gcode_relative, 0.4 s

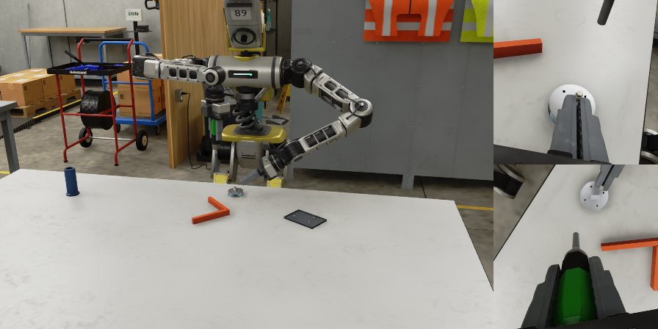R 395 -34 219, 0 -1 -100, 64 77 0, 27. L 382 61 52, 22 -83 -51, -97 -26 0, 2. Base. Camera 2005 431 697, -92 -20 -33, -21 98 -1

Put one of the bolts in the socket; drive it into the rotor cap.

T1 G91 G1 X-1.1 Y39.4 Z-5.2 A0.0 B-0.1 C-4.9 S0.2
T2 G91 G1 X3.2 Y-13.8 Z-0.4 A-0.3 B0.0 C0.2 S3.0
